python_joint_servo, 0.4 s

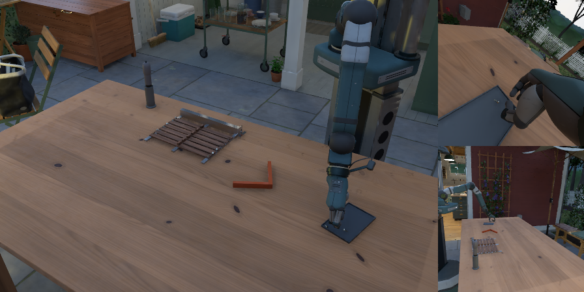R joints -44 66 90 -15 16, 497 455 29, -7 16 -99, 85 52 2, 5, tips 17 33 106, 18 61 108, 6 44 72. Torso joints 711. Base. Camera 1239 1015 880, -43 -71 -55, -85 52 -1
arm.servo_j([-0.767, 1.152, 1.567, -0.261, 0.274])
arm.gripper.move(0.005)
arm.move_thumb(0.017, 0.033, 0.106)
arm.move_index(0.018, 0.061, 0.108)
arm.move_middle(0.006, 0.044, 0.072)
torso.move(0.711)
base.move(0.000, 0.000, 0.000)

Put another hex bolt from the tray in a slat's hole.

arm.servo_j([-0.778, 1.168, 1.554, -0.268, 0.278])
arm.move_middle(0.006, 0.044, 0.074)
